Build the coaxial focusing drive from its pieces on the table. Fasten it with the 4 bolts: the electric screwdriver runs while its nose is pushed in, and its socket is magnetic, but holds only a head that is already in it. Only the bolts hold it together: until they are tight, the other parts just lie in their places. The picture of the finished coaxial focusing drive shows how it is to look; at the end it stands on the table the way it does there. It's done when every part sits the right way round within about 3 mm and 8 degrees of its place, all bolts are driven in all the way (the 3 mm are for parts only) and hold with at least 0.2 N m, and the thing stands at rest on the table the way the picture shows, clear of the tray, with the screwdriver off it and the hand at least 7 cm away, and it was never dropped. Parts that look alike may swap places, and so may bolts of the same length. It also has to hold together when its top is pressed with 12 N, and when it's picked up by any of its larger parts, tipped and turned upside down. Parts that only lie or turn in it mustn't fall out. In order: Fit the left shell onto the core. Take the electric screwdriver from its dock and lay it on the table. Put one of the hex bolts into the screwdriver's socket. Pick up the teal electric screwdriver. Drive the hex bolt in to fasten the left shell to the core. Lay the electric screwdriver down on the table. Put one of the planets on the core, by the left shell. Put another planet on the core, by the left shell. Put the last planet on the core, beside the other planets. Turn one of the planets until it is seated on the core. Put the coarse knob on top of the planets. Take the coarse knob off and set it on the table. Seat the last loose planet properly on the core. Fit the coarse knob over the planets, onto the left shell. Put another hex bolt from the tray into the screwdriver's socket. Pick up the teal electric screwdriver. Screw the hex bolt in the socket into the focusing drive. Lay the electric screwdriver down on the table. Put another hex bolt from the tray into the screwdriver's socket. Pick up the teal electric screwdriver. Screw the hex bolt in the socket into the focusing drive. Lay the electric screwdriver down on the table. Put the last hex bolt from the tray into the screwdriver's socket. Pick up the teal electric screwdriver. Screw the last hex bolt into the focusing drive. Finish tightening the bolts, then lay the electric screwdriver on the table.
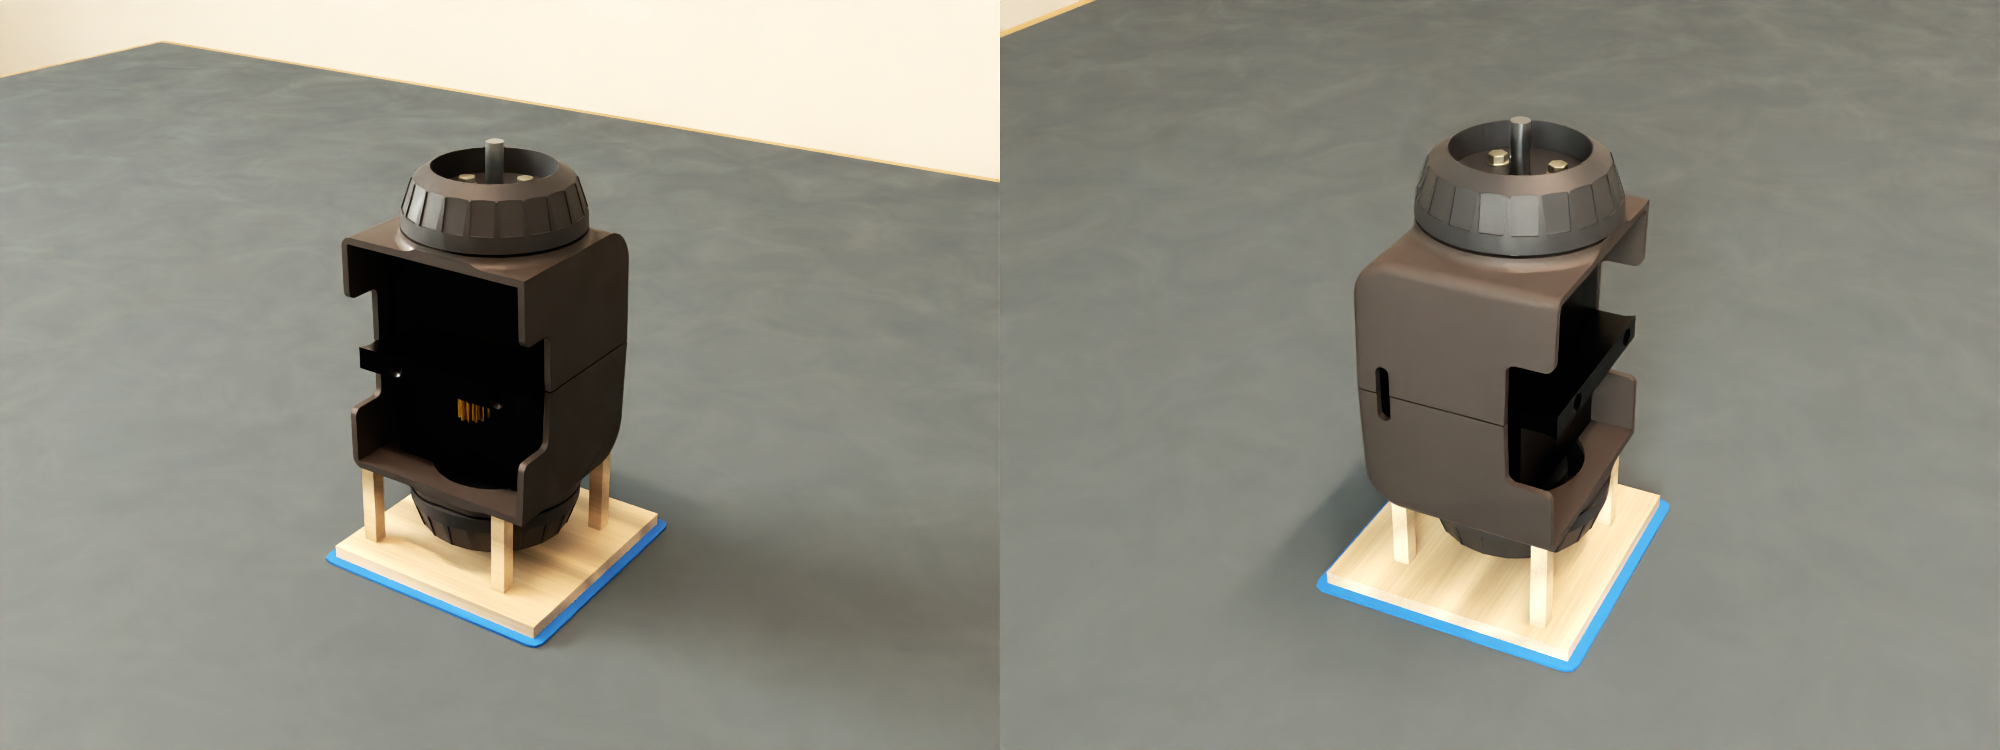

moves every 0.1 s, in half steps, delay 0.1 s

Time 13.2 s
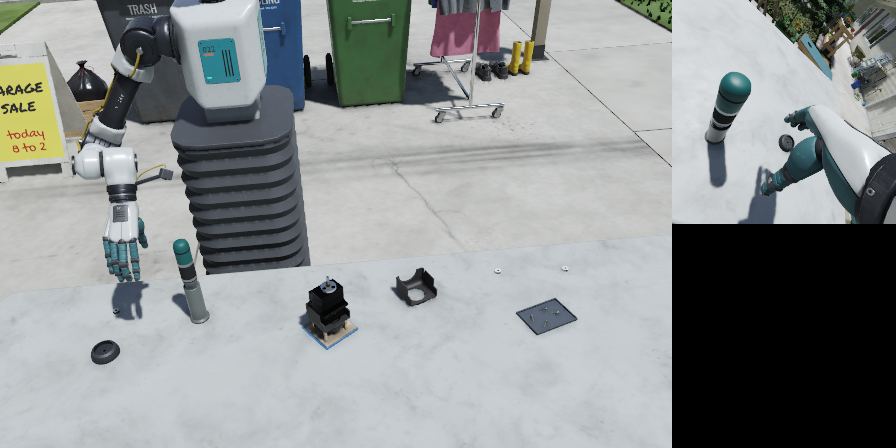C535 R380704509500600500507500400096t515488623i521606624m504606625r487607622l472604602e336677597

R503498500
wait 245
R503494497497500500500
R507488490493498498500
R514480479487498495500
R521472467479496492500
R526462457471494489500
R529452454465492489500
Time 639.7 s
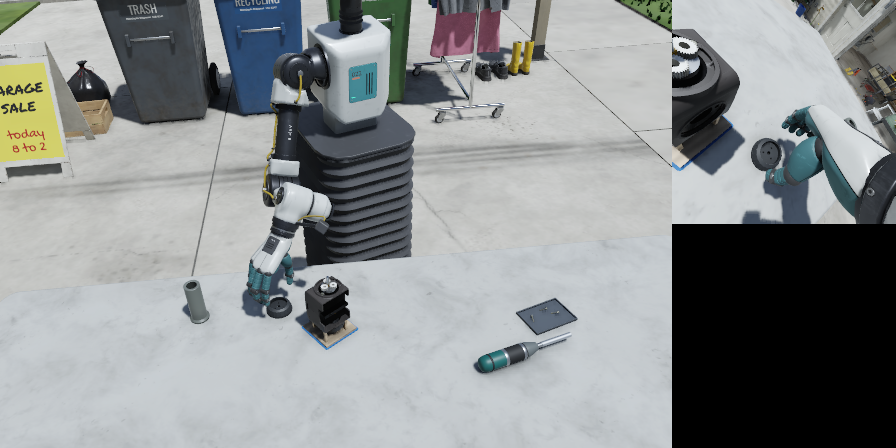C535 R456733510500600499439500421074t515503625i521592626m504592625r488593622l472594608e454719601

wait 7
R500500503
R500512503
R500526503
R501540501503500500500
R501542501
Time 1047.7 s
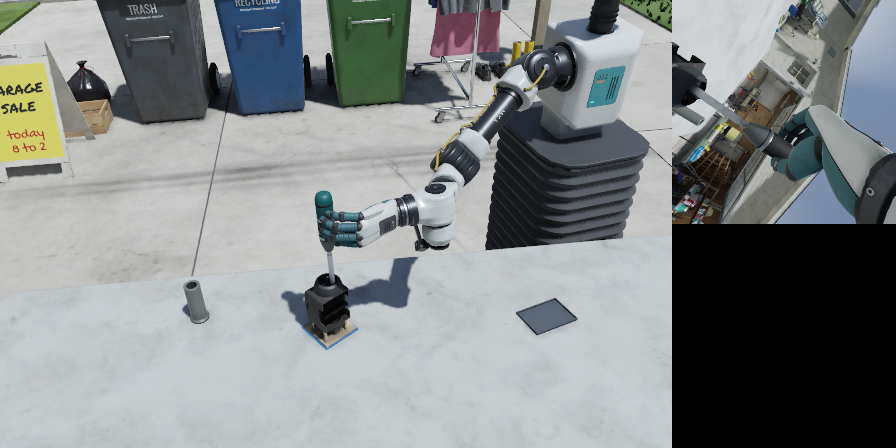C535 R492673491408503538462504408030t515523624i521568625m505568625r488566621l472565610e570685568

R501498504
hold
hold
R504496504
hold
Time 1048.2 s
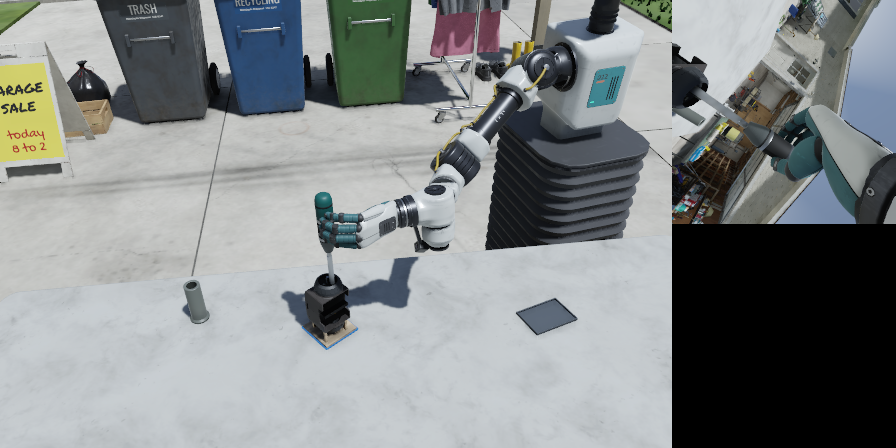C535 R492674491408503538462504408030t515523624i521568625m505568625r488566621l472565610e570685568

R503498503
hold
R503498503r501496499
hold
hold
R501494504
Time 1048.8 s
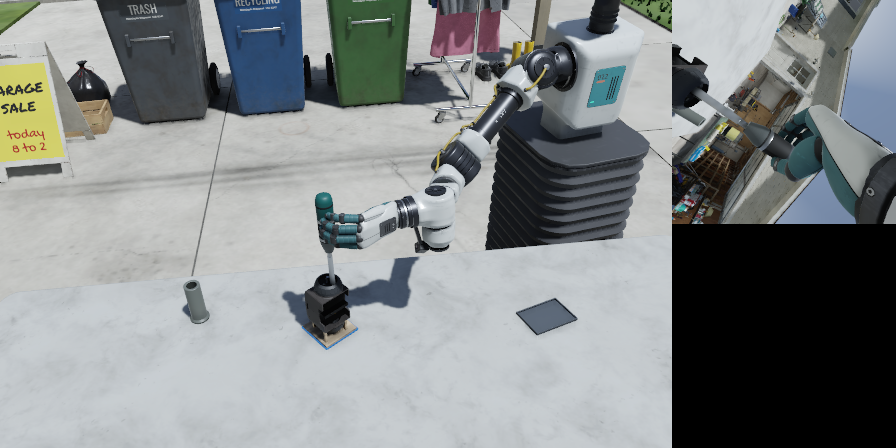C535 R492674491408503538462504408030t515523624i520568625m504568625r488566621l472565610e570686568

hold
hold
hold
hold
hold
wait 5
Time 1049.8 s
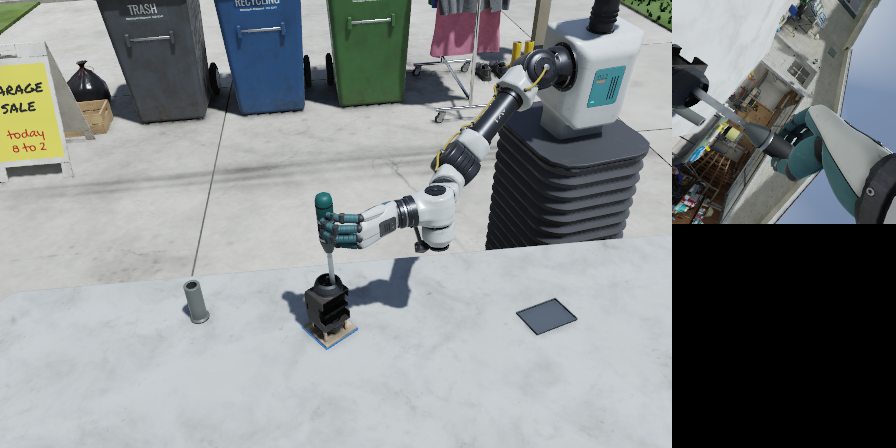C535 R492674491408503538462504408030t515523624i520568625m504568625r488566621l472565610e570686568

hold
hold
hold
hold
Rt501532489
hold
hold
hold
hold
hold
hold
hold
hold
hold
hold
Rr500496499
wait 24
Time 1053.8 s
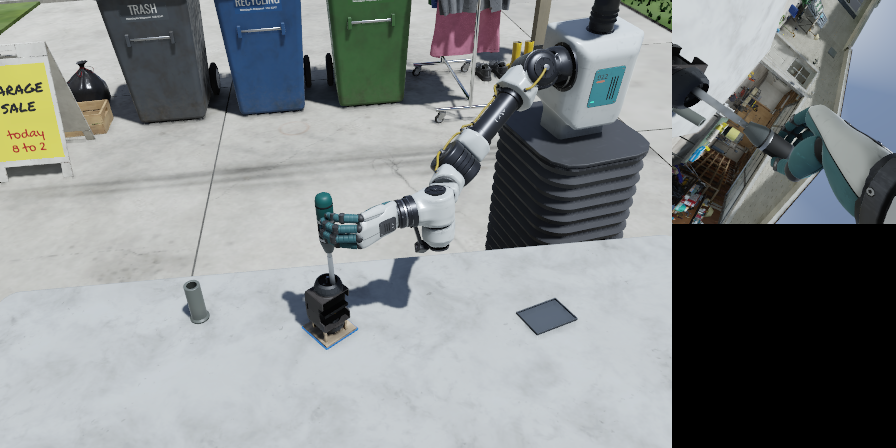C535 R492674491408503538462504408030t515523624i520568625m504567625r488566621l472565610e570686568

hold
hold
hold
hold
hold
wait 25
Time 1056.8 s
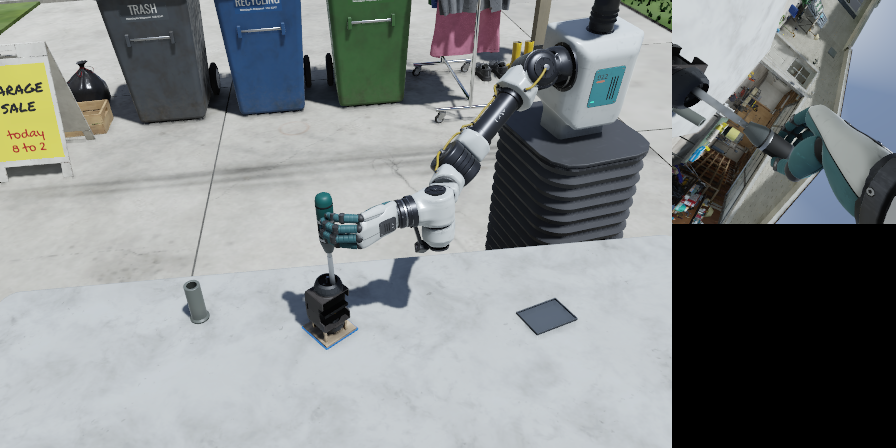C535 R492674491408503538462504408030t515523624i520568625m504567625r488566621l472565610e570686568

hold
hold
hold
hold
hold
hold
hold
hold
hold
hold
hold
hold
hold
hold
hold
hold
hold
hold
hold
hold
hold
Rr500496499
hold
Rt502532489
hold
hold
Rt501532489
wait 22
R503496503
hold
hold
hold
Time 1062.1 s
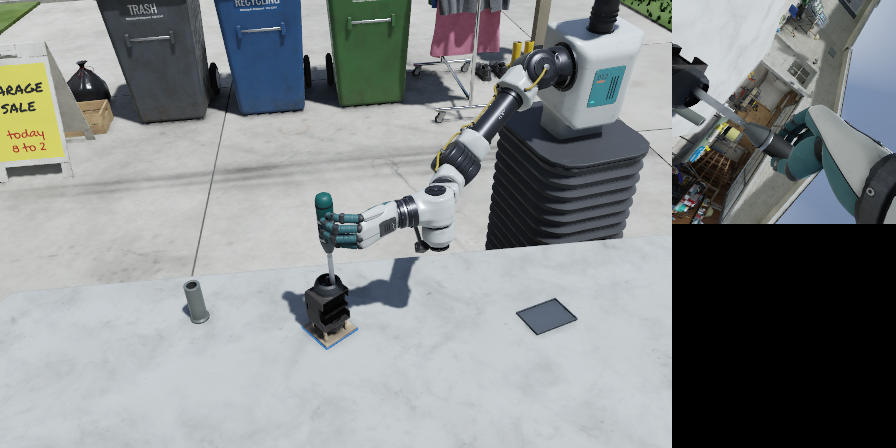C535 R492674491408503538462504408030t515523624i520568625m504567625r488566621l472565610e570686568

hold
R501498504
hold
hold
R503498503
hold
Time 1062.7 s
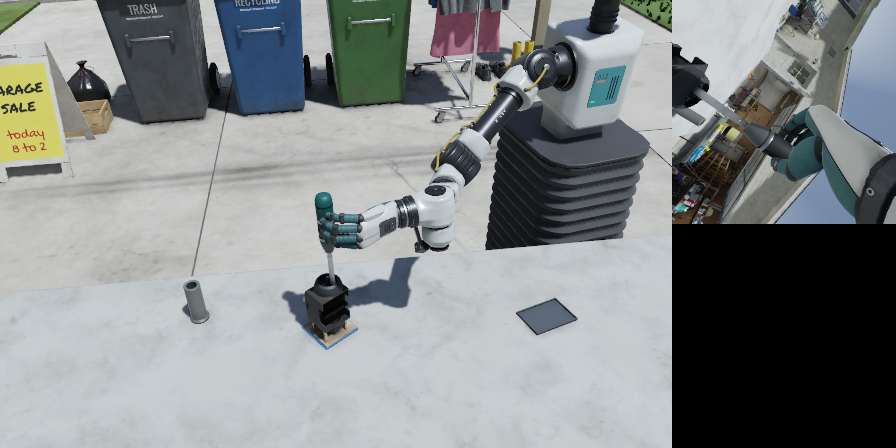C535 R492674491408503538462504408030t515523624i520568625m504567625r488566621l472565610e570686568

R503500503
hold
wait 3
Ri500483494
R501498501
Rm500489496
